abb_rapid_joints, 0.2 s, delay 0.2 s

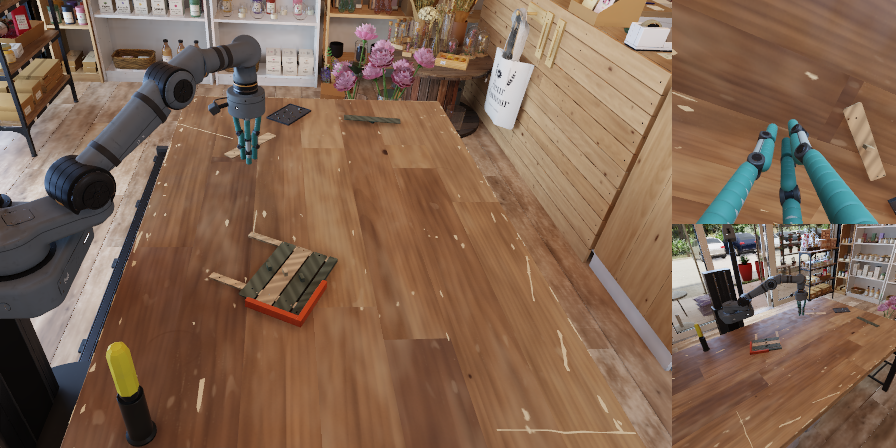R joints -38 -11 53 41 -32 104 -46, 499 468 67, 0 0 -100, -90 45 0, 21. Torso joints 584. Base. Camera 599 -827 802, 10 79 -60, 99 -8 6
MoveAbsJ [-38.3,-11.2,53.4,40.9,-32.4,103.5,-46.4], vmax, fine, tool0;
g_MoveTo 21.0;
Set_torso [584.1];
Set_base [0.0,0.0,0.0];

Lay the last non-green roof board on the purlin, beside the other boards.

MoveAbsJ [-38.1,-11.5,53.0,41.5,-32.2,103.0,-46.2], vmax, fine, tool0;
Set_base [0.0,103.3,-0.1];
